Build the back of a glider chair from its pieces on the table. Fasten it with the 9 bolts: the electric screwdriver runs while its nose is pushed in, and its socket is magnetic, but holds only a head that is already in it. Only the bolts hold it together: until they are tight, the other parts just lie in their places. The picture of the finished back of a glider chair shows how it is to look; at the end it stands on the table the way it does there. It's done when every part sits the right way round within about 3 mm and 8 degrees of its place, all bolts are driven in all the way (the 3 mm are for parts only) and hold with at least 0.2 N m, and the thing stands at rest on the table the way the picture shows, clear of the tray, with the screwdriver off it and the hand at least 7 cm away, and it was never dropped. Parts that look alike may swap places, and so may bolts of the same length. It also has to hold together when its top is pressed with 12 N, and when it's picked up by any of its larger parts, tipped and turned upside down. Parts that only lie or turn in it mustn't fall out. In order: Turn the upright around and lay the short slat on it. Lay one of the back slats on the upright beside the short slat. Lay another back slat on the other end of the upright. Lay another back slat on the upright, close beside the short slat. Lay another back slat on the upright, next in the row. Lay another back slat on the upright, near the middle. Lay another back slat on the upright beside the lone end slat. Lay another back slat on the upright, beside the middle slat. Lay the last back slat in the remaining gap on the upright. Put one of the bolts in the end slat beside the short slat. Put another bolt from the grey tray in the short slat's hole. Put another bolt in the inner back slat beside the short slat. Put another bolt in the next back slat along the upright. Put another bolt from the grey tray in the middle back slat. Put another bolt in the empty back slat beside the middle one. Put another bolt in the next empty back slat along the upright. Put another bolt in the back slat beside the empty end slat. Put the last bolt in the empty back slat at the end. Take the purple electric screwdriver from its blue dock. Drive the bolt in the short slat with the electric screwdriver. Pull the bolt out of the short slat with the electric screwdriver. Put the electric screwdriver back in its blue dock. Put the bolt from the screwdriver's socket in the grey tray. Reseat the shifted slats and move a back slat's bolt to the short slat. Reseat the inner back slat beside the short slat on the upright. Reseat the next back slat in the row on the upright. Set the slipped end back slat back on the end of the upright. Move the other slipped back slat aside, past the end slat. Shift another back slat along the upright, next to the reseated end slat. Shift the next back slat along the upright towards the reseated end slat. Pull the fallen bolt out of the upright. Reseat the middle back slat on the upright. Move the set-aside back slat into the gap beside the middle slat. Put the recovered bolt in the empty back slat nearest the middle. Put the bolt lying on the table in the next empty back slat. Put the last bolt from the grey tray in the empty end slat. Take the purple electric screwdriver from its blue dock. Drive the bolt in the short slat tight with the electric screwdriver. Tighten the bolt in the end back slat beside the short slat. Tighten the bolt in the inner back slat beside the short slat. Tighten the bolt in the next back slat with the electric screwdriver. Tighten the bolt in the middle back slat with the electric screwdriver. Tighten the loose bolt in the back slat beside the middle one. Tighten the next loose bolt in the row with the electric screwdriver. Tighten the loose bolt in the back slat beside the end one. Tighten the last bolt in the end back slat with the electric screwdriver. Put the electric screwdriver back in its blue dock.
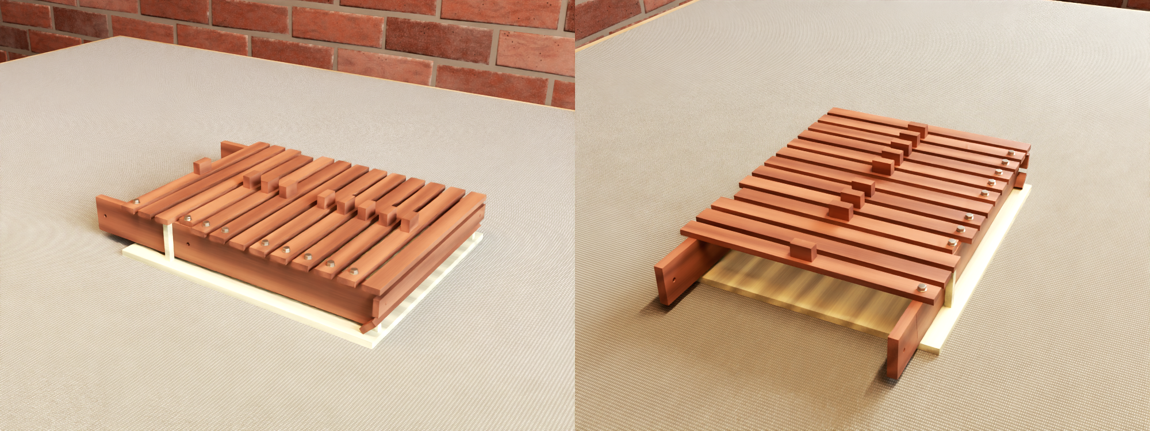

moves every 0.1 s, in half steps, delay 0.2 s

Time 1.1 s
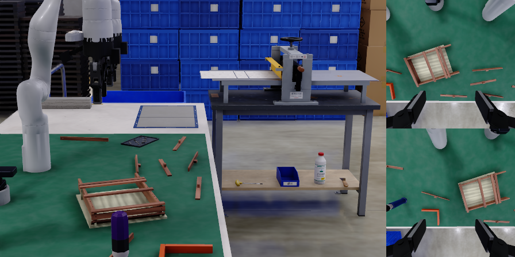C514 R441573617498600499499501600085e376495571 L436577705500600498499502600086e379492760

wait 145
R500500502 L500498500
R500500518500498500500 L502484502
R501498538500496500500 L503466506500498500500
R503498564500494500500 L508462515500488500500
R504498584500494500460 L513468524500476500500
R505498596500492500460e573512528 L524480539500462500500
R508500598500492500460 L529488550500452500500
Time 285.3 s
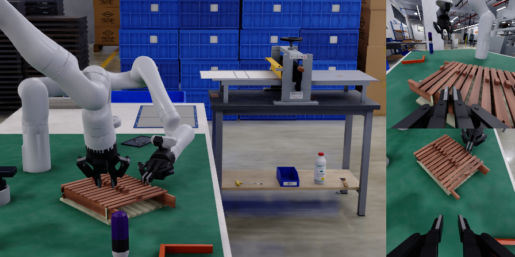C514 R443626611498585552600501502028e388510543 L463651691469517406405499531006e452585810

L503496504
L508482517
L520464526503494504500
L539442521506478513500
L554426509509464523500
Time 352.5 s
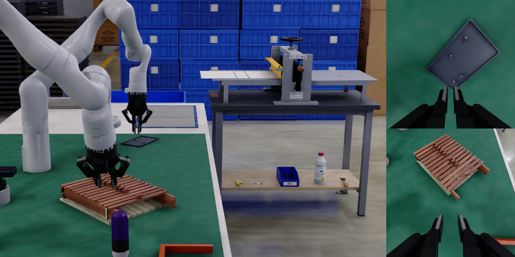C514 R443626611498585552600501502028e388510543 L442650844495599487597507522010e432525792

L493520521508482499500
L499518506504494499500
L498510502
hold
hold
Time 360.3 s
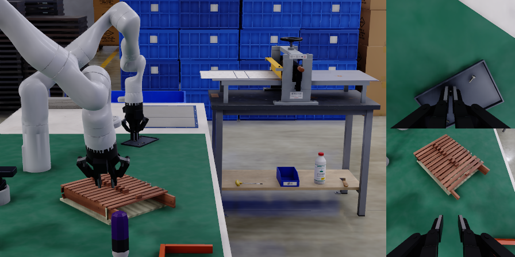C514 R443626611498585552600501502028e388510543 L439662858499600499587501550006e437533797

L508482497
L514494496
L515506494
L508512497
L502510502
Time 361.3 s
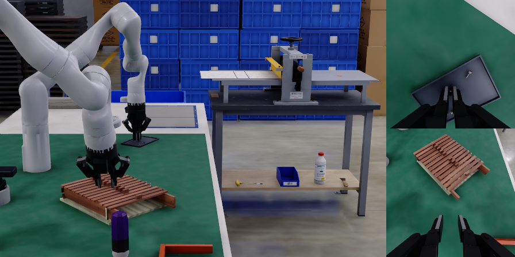C514 R443626611498585552600501502028e388510543 L441662857498600499587502550011e438533796

L497500505
L493498509e501504504
L491498511
L495500509
L497502506
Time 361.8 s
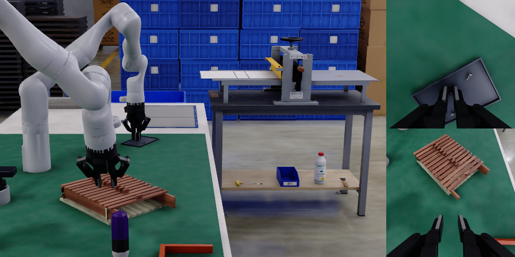C514 R443626611498585552600501502028e388510543 L440662858498600499587502550010e438534796

L498502502
L498502500
L498502500500500500490
hold
hold
hold
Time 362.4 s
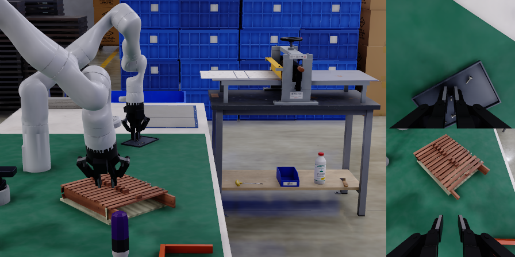C514 R443626611498585552600501502028e388510543 L440662859499600499587502550010e437534797

hold
L500494500
L502484500
L504476501
L502478500
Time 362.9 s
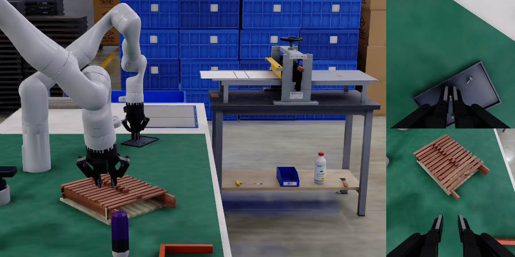C514 R443626611498585552600501502028e388510543 L439662859498600499587502550006e437534797

L500482498
L500486500
L500492502
hold
hold
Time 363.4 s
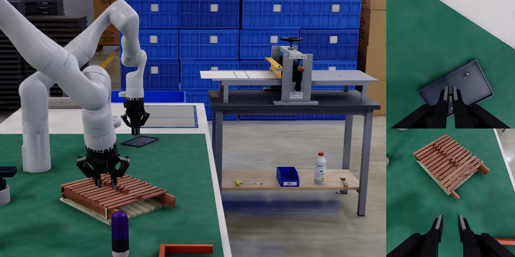C514 R443626611498585552600501502028e388510543 L440657859499600499587502550006e436531795

hold
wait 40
L500498498
L500482498500502500500
L501462494498506500500
L508460471492524501500
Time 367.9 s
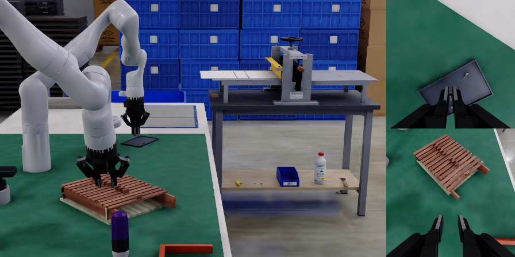C514 R443626611498585552600501502028e388510543 L440656859498600499587502550006e436531795

L516474441482548502500
L523486420478560501500
L525486416475562497500
L522488408473562496500e491488495
L519484406473560494500
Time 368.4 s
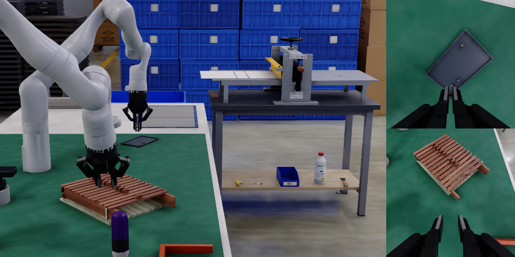C514 R443626611498585552600501502028e388510543 L443648845496599488599506516006e431525792

L517484403473560492500
L513482403472560490500
L511482406472560486500
L511482408471558484500
L509484404469556482500
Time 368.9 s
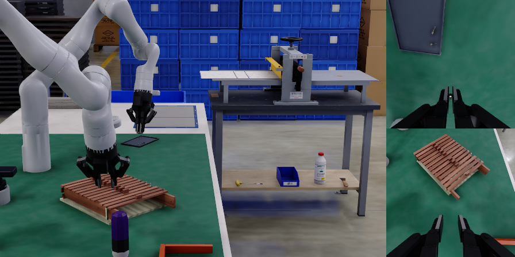C514 R443626611498585552600501502028e388510543 L447644820490594468591496459006e428521791

L507484402469556480500
L505484402469554478500
L505486402468552476500e499500504
L505488402468550472500
L503490403466550470500
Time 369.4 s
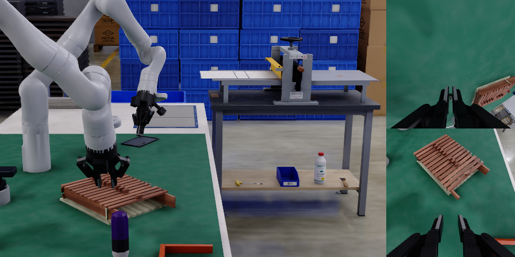C514 R443626611498585552600501502028e388510542 L449640797485586452560469426006e424518792

L501494405466548470500
L501496405465546468500
L503498409467544466500
L504498415467542464500
L502500415467540464500
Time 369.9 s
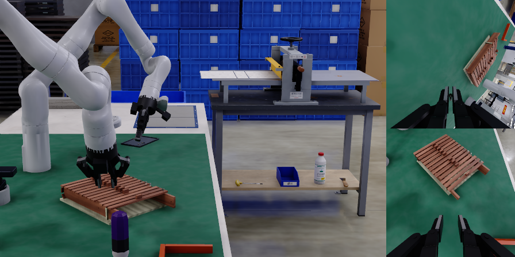C514 R443626611498585552600501502028e388510542 L450638771481574435510436424006e425520794

L500502415465536463500
L501506419464536461500e517534536
L502506425466534460500e517542546
L502506429466532458500e512550559
L501508433464528457500e507562578
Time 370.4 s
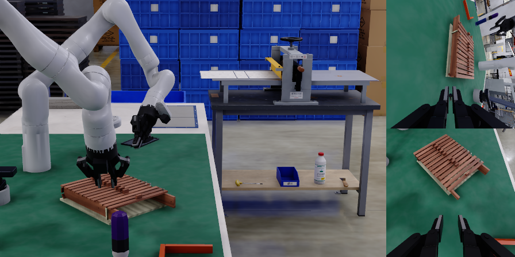C514 R443626611498585552600501502028e388510543 L450638748477559422460422453006e429526801

L499508436464526457500e504578590
L501506437463526455500e507586582
L502506439465524452500e512594569
L502508441463522453500e513604563
L500510443463520451500
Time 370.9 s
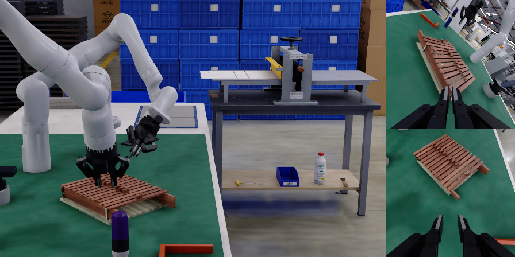C514 R443626611498585552600501502028e388510542 L450640728473540412419441498006e432544819

L500510445463518451500
L496512444465516452500
L497516446468514456500
L495518450475510465500
L493518465485506480500
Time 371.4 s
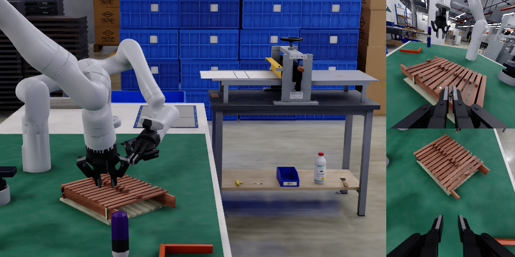C514 R443626611498585552600501502028e388510543 L450643714471524407405481525006e436570830

L493514479
L497510492
L499506496500500500500
L500502498
hold
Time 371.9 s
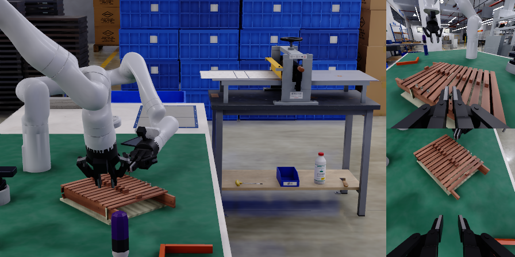C514 R443626611498585552600501502028e388510543 L449647706469517406405501531006e440583830

hold
hold
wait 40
L500504502
L501508504
L501510504
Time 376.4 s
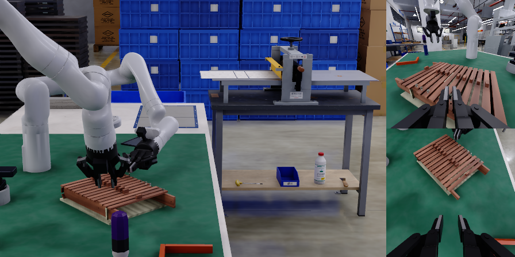C514 R443626611498585552600501502028e388510543 L449647706469517406405502531006e440584830

L500508502
L500506502
L500504500
L502502500
L502502500
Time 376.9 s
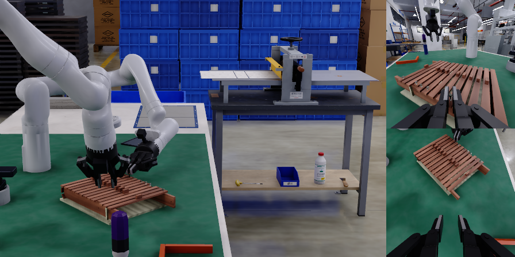C514 R443626611498585552600501502028e388510543 L449649706469517406405502531006e440585830

hold
L502502502
L500502502
L496502503
L496502501
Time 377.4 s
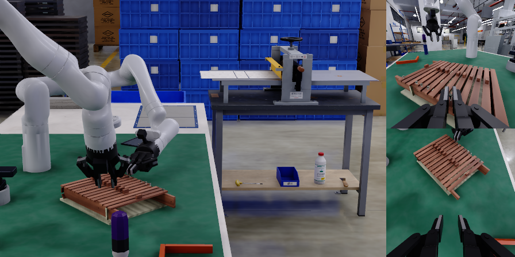C514 R443626611498585552600501502028e388510543 L449649706469517406405502531006e440585830

hold
L500502498
hold
L502504498
hold
L502502500
hold
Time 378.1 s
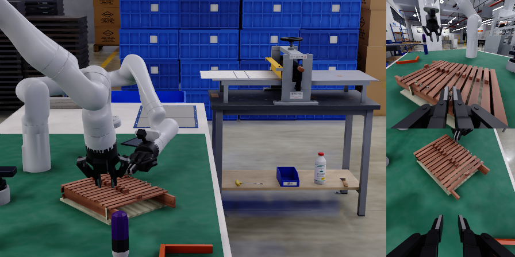C514 R443626611498585552600501502028e388510543 L449649706469517406405502531006e440585830

L502504500
L502506500
L502508498
L502512498
hold
hold
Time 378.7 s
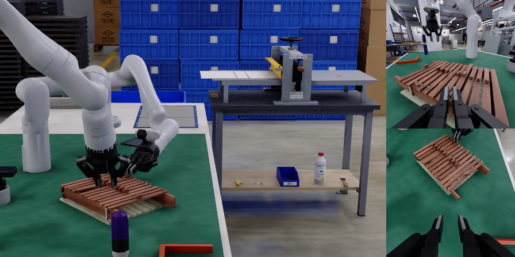C514 R443626611498585552600501502028e388510543 L449649706469516406405502531006e440586830

hold
hold
hold
hold
hold
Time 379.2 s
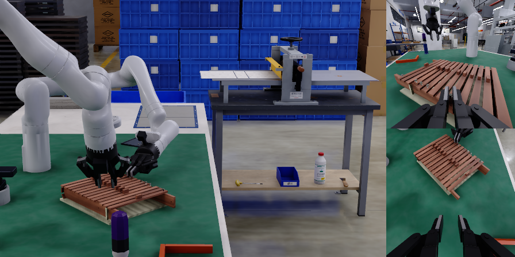C514 R443626611498585552600501502028e388510543 L449651706469517406405502531006e440587829

hold
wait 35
L500500500500500500514
L500500500500500500504
hold
hold
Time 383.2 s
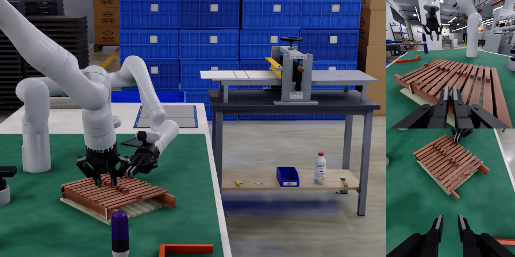C514 R443626611498585552600501502028e388510543 L449651706469517406405502531006e440587829

hold
hold
L501494506
L505482520
L509472533505498507500
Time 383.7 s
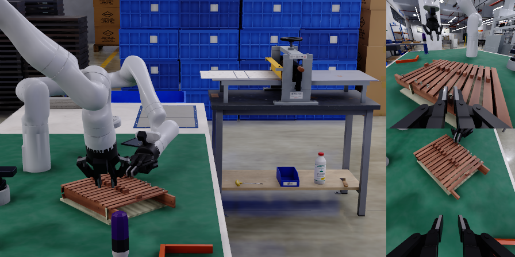C514 R443626611498585552600501502028e388510543 L449651706469517406405502531010e440587829

L504472544518494526500
L494478547528490543500
L491484550535488550500
L489488552537486551500
L490486556537482549500
